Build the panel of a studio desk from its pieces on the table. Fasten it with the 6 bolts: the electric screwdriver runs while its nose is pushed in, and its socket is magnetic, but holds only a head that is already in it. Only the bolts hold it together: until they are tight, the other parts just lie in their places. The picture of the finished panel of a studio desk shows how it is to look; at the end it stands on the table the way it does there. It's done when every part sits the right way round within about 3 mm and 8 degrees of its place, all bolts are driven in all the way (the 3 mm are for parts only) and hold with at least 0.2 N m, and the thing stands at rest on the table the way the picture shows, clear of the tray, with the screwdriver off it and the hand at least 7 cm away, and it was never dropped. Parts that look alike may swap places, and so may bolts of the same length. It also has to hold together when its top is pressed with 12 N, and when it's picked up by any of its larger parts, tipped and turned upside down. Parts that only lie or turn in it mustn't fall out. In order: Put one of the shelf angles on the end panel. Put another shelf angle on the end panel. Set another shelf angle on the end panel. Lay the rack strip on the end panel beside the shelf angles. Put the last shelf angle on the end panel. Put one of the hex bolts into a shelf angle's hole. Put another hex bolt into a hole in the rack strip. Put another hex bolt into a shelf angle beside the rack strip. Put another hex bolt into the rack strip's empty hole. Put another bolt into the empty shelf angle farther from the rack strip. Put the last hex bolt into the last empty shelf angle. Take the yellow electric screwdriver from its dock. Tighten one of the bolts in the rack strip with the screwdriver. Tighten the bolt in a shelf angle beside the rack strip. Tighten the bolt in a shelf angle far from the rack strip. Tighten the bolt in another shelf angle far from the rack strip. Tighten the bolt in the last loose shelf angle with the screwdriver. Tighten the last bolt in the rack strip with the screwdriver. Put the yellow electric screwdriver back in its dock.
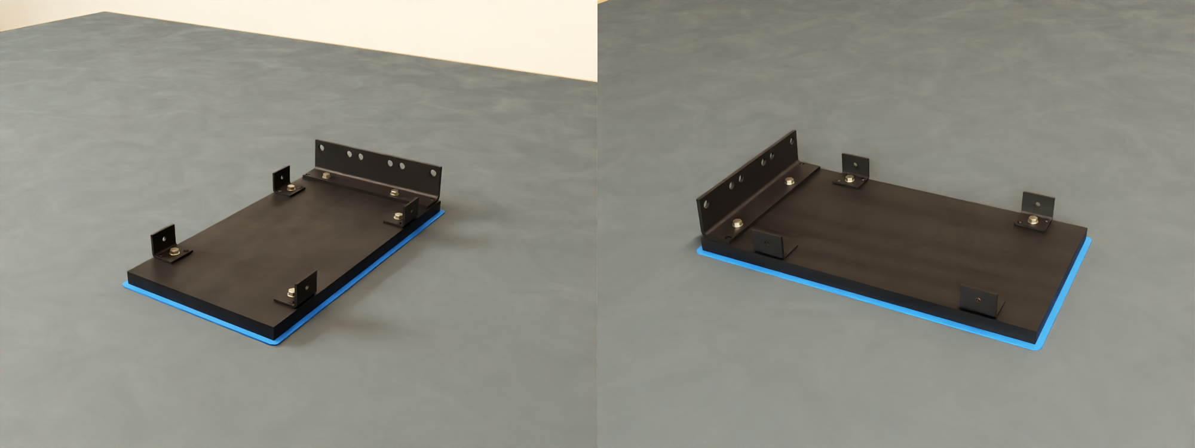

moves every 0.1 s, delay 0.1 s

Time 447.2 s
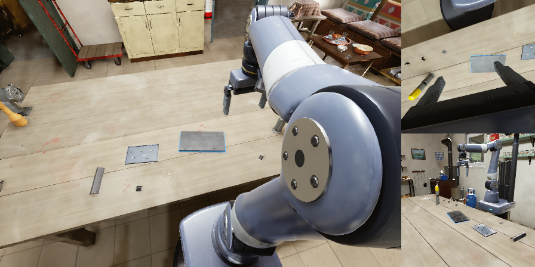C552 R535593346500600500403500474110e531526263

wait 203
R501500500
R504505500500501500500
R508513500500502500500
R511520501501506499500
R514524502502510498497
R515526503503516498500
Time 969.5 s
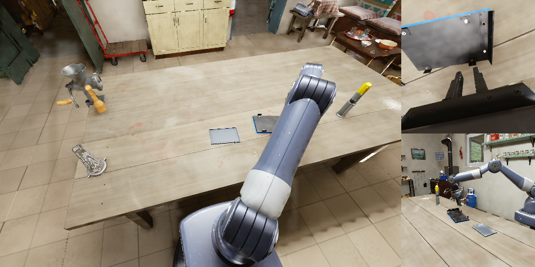C552 R614654392501597476599502513025e572572336

R488466500504475506500
R489466499505474506516
R488468499506474506500
R488468499506474505517
R489468500506474504500
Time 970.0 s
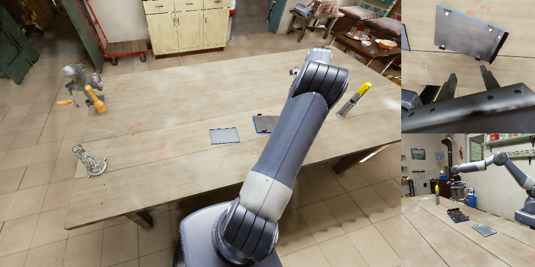C552 R607635392499599486579509561057e567560329

R490469500505476503514
R491470500505478502500
R491471499505481501505
R491474498505487500500
R491478498504491500500
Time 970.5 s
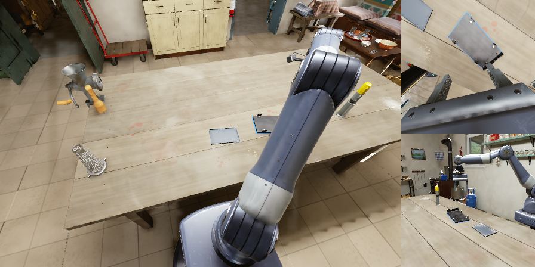C552 R602619392499600496547504588080e562550322

R492482499503495499500
R495487500502498499500
R498494500
hold
hold
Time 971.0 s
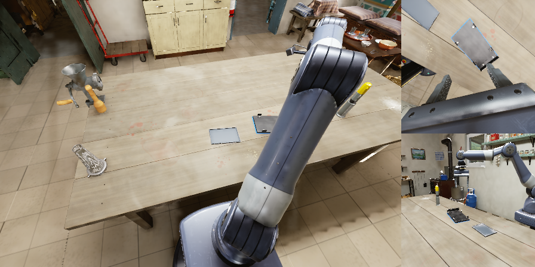C552 R600612392500600500541500591080e559546318

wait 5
B500498500
B500492500
B500483500
B501473500
B501463500
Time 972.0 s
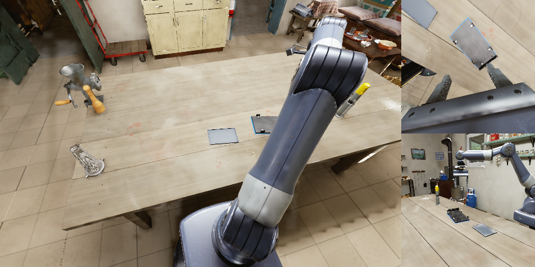C552 R600612392500600500542500591080e559546318

B501455499
B501450499
B501444499
B501439500
B501434500
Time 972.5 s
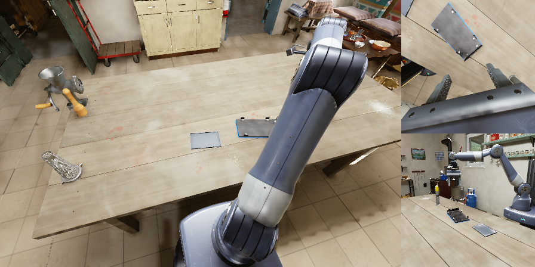C552 R600612392500600500542500591080e559546318

B501433499
B502432499
B502433499
B501435499
B501440499
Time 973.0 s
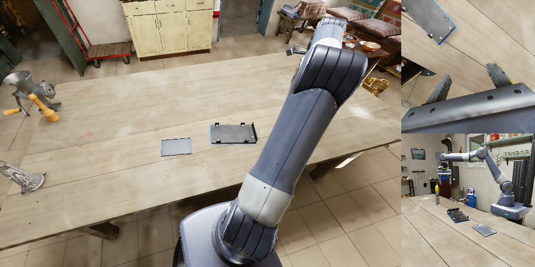C552 R600612392500600500542500591080e563546319

B501444500
B501450500
B501458500
B501467499
B500476500
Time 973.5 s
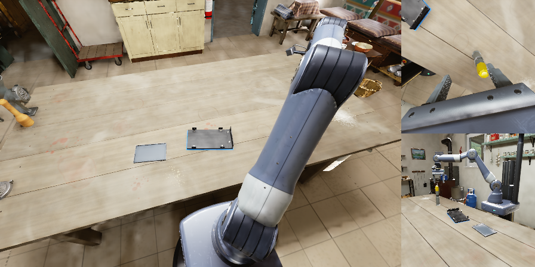C552 R599613392500600500542500591080e558546318

B500485500
hold
hold
hold
hold
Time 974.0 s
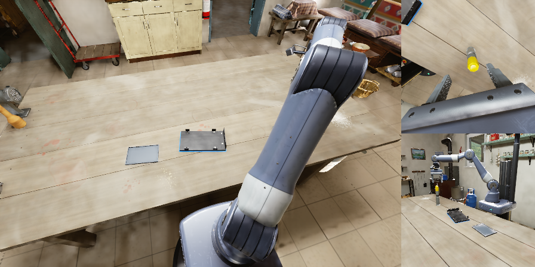C552 R599612392500600500542500591080e558546318

hold
hold
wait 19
R501502500500498500494
R504507503500494500500
R506514504501488500482
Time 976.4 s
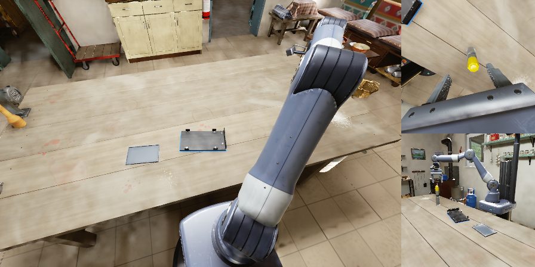C552 R600613392500600500540500591074e559546318

R506520504501481501500
R504525503501478501487
R502530502501483500500
R499532500501491500500
R498531499
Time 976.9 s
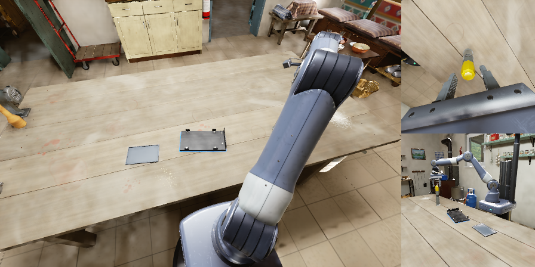C552 R602625394499600501511499599052e562550322

R498527499
R499522500
R500515500500500500500
R500507500
hold
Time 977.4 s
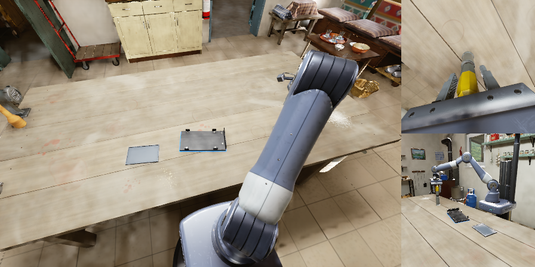C552 R602638394498600501508499600052e563552324

hold
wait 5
R499500499500500500460
R499500499500500500460
R500499499500500500460
R500499499500500500462
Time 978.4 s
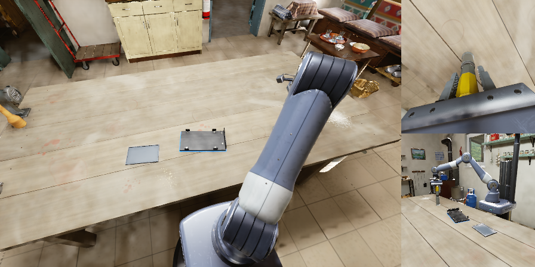C552 R602639395498600501508499600038e563553324

hold
hold
hold
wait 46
R500495501
R500486501
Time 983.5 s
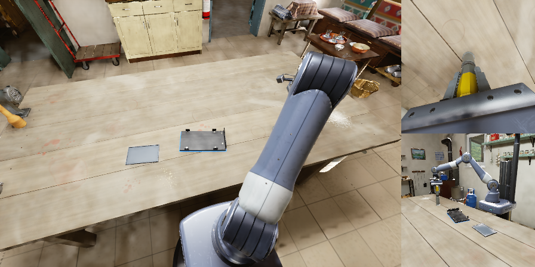C552 R602639394498600500508500600031e563553324

R500475500
R500466498
R500460498
R501456499
R501456499
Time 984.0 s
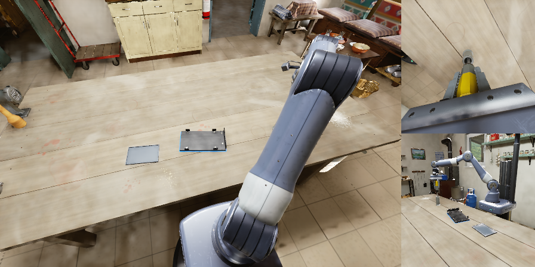C552 R602624394498600501508499600031e562550322

R500457500
R496457499
R491457496
R480462491
R464476486
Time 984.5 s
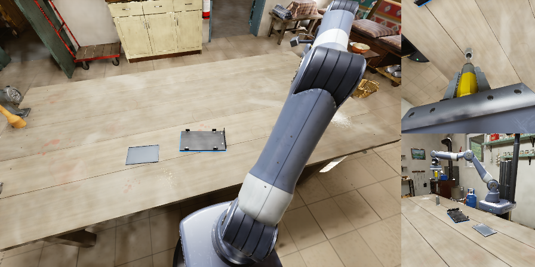C552 R599600393498600501508499600031e560547319

R453486483
R451492483
R450494483
R450495483
R449497482
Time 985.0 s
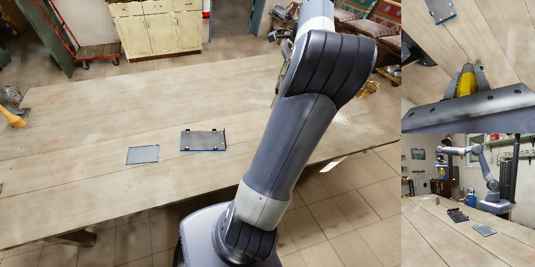C552 R574595385499600501508499600031e546536306

R450499481
R452502482500499500500
R452508482
R454516483
R457523484
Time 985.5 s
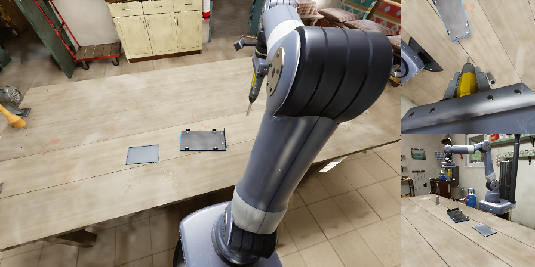C552 R547598375499600501507499600031e536529292

R463532486
R473541489
R483544493499500501500
R488543494
R490538496
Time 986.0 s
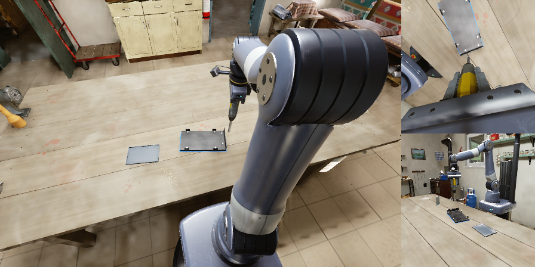C552 R531619369499600500507500600031e532528289

R492532496
R494525497
R496519498
R498513499
R500505500
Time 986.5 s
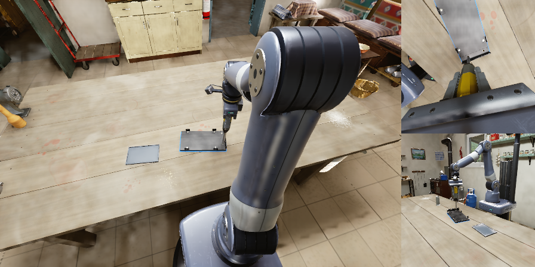C552 R528634368498600500507500600031e531530295

hold
hold
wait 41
R501500499
R501501499
R500502499
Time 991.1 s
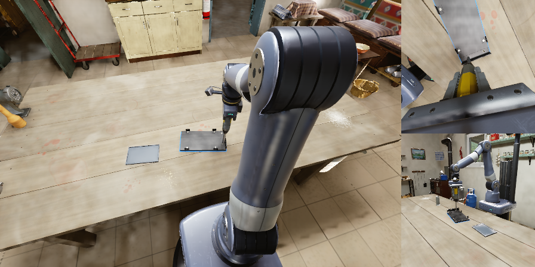C552 R528635368498600500507500600031e531530296

R500502499
R500501499
R500501499
hold
hold
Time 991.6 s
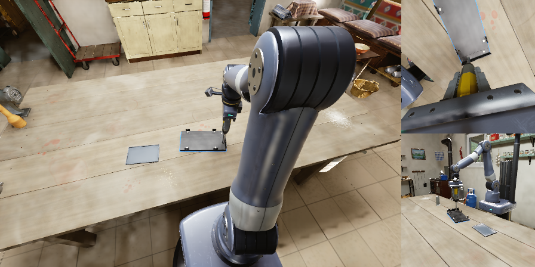C552 R528636368498600500507500600031e531531297

hold
hold
hold
hold
hold
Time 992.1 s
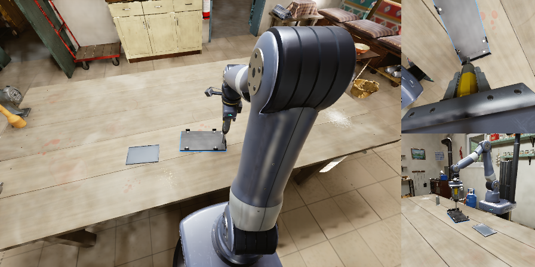C552 R528636368498600500507500600031e531531297

hold
hold
R501503499
R501504499
R500504499
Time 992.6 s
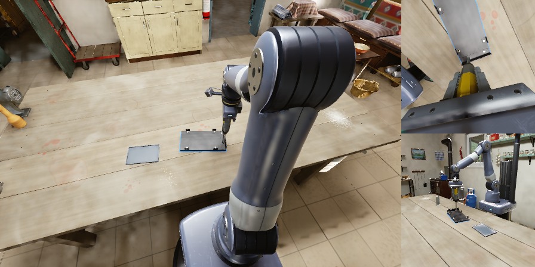C552 R528636368498600500507500600031e531531297

R500504499
R500505500
hold
R502504500
R501505499
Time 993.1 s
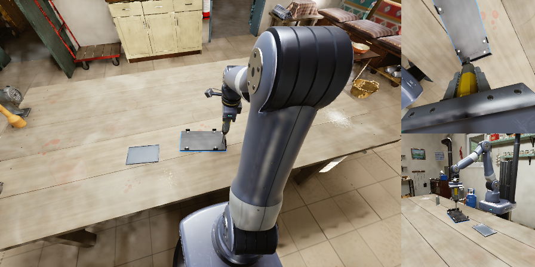C552 R528637368498600500507500600031e531531298

R501504499500500499500
R501504499
R501505499
hold
R501505500
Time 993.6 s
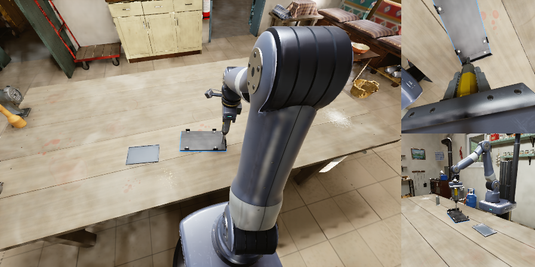C552 R528638368498600500507500600031e531531298

R501506500
hold
hold
hold
hold
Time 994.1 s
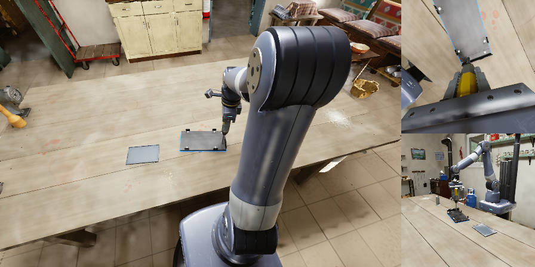C552 R528638368498600500507500600031e531531298

hold
R501506499
hold
hold
hold
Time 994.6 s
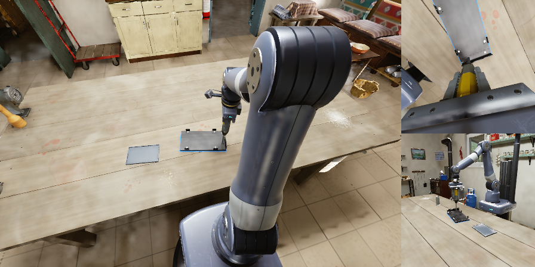C552 R528638368498600500507500600031e531531298

hold
hold
R501506500
hold
hold
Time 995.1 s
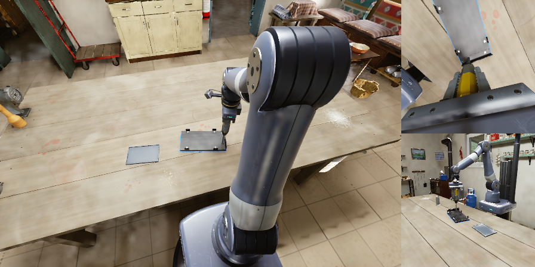C552 R528638368498600500507500600031e531531299

R501506499
hold
hold
hold
hold
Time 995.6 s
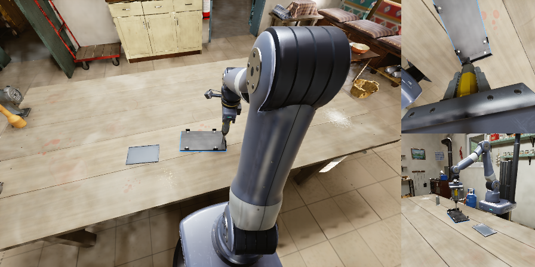C552 R528639368498600500507500600031e531531299

hold
hold
hold
hold
hold
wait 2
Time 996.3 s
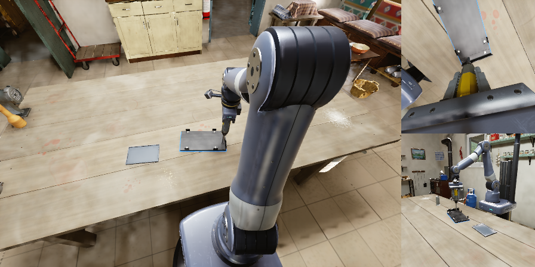C552 R528638368498600500507500600031e531531299

hold
R502500499
R502491498
R502488498
hold
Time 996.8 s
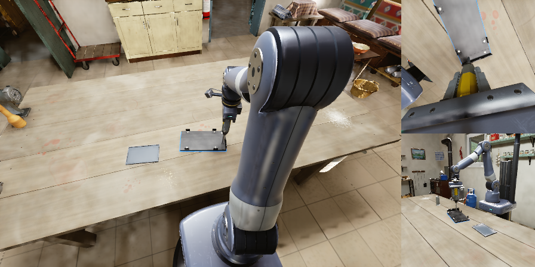C552 R528637367498600501507500600031e531531297

hold
hold
hold
hold
hold
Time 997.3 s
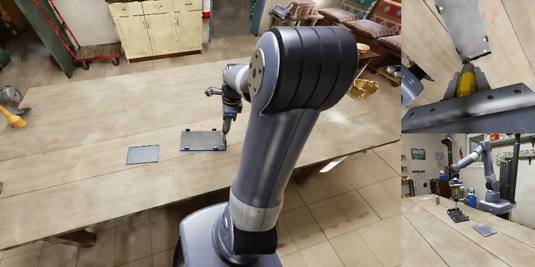C552 R528635367499600500507500600031e531530296

hold
hold
hold
hold
hold
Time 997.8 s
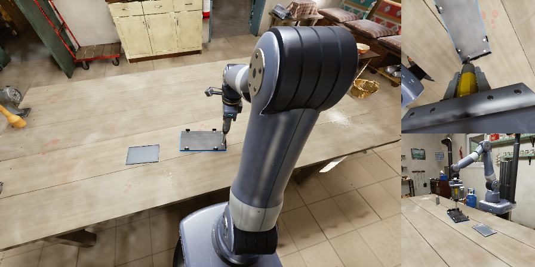C552 R528635367499600500507500600031e531530296

hold
hold
R499494499
R497487497
R490487493
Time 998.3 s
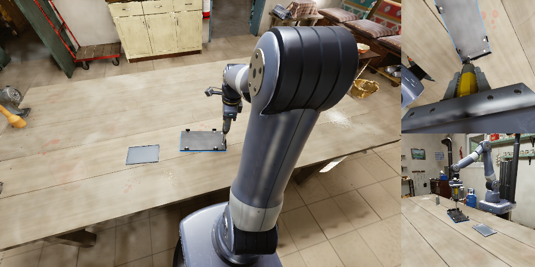C552 R528635367499600500507500600031e531530296

R481492489
R480500488
R485507490
R492511494
R497511497
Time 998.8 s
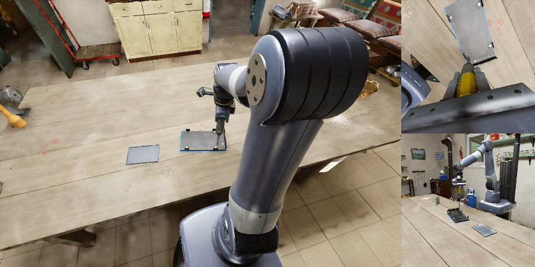C552 R520633362499600500507500600031e529529291

R500507499
R500502499
hold
hold
hold
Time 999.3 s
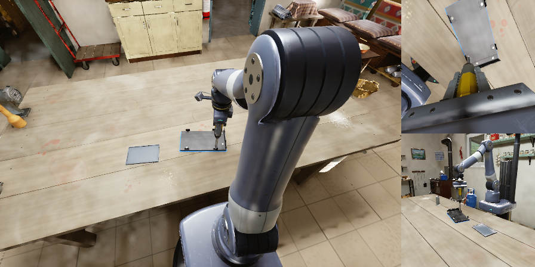C552 R519636361499600500507500600031e528529292

hold
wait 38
R500499500
hold
R500498501
R500497501
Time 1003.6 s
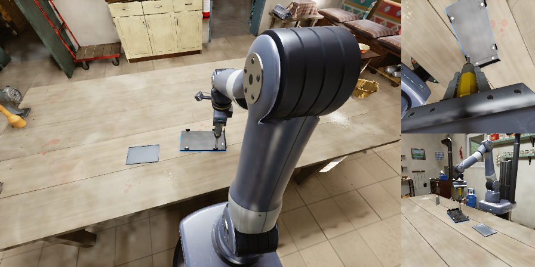C552 R519636362499600500507500600031e528529292

hold
hold
R500500499
R500501499
R501502500
R501501500
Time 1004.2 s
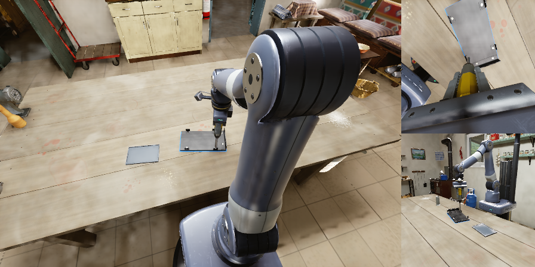C552 R519636362499600500507500600031e528529293

hold
hold
hold
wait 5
R501503500
R501504500
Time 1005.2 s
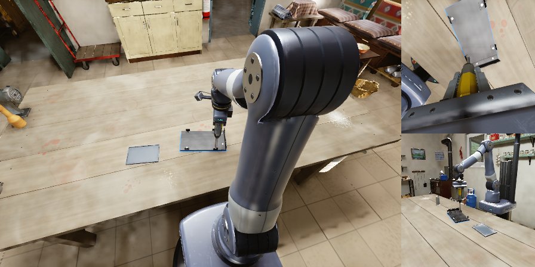C552 R519636362499600500507500600031e528529293

R501504500
R501505500
hold
R500504500
R501505500
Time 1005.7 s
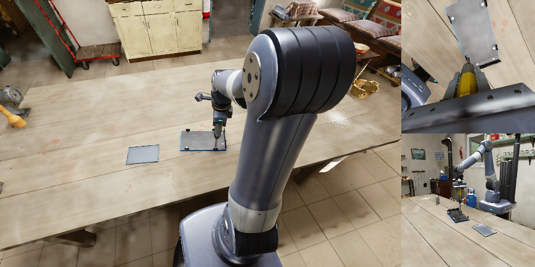C552 R519637362498600500507501600031e528530294

R501505500
R501504500
R501505500
hold
R501505500
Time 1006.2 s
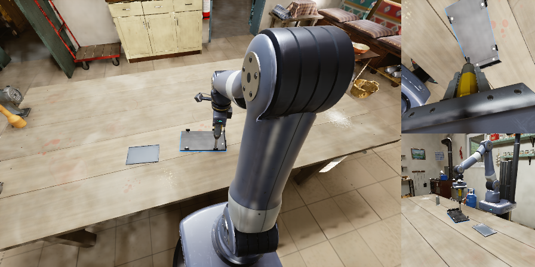C552 R518638362498600500507500600031e528530294

hold
R501506500
hold
hold
hold
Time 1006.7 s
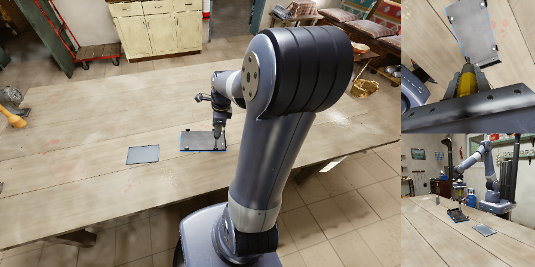C552 R518638362498600500507501600031e528530295

hold
hold
hold
R501506500
hold
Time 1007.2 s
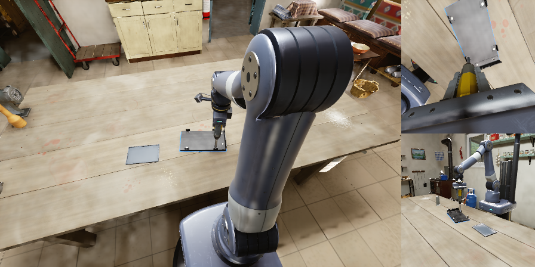C552 R518638362498600500507501600031e528530295

hold
hold
hold
hold
hold
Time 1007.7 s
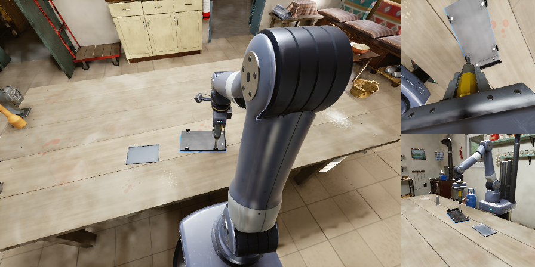C552 R518639362498600500507501600031e528530295

R501506500
hold
hold
hold
hold
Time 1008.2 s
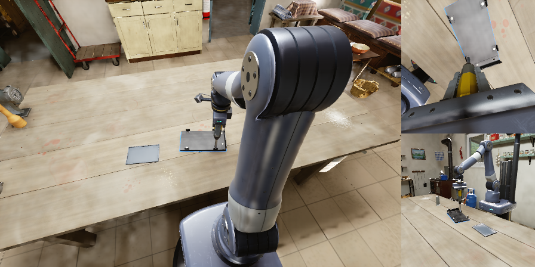C552 R518639362498600500507501600031e528530295

hold
hold
hold
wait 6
R501498499
R501489499
